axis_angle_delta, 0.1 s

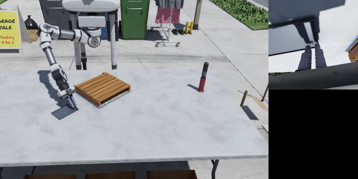R 755 -100 786, 39 42 -82, -74 68 0, 10. Base. Camera 2018 202 1727, -84 6 -54, 6 100 2

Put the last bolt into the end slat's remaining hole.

position: -0.1 -0.1 -0.3
base: 0.0 0.0 0.0
